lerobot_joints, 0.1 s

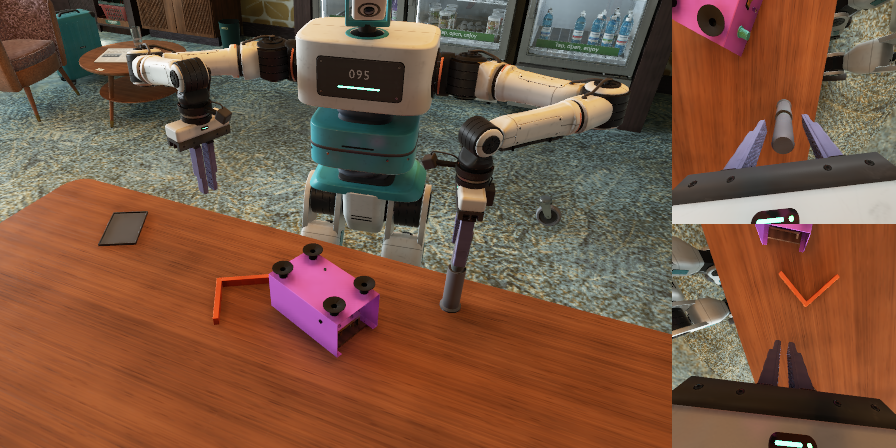R joints 87 69 -74 121 -84 102 -7, 372 -300 215, 0 0 -100, 87 -49 0, 13. L joints 99 63 -98 118 -86 88 -31, 398 275 164, 0 0 -100, -100 -9 0, 66. Torso joints 345. Base. Camera 1279 227 837, -79 -19 -59, -24 97 0
{"right_j1.pos": 87.0, "right_j2.pos": 68.6, "right_j3.pos": -73.6, "right_j4.pos": 121.4, "right_j5.pos": -83.9, "right_j6.pos": 102.2, "right_j7.pos": -6.9, "right_grip.pos": 10, "left_j1.pos": 98.7, "left_j2.pos": 62.9, "left_j3.pos": -97.7, "left_j4.pos": 117.5, "left_j5.pos": -86.2, "left_j6.pos": 88.2, "left_j7.pos": -30.6, "left_grip.pos": 51, "t1.pos": 345.0, "forward.pos": 0.0, "left.pos": 0.0, "turn_left.pos": 0.0}

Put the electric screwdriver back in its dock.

{"right_j1.pos": 87.0, "right_j2.pos": 68.6, "right_j3.pos": -73.6, "right_j4.pos": 121.5, "right_j5.pos": -84.0, "right_j6.pos": 102.2, "right_j7.pos": -6.9, "right_grip.pos": 10, "left_j1.pos": 98.7, "left_j2.pos": 62.9, "left_j3.pos": -97.7, "left_j4.pos": 117.5, "left_j5.pos": -86.2, "left_j6.pos": 88.2, "left_j7.pos": -30.6, "left_grip.pos": 51, "t1.pos": 345.2, "forward.pos": 0.0, "left.pos": 0.0, "turn_left.pos": 0.0}
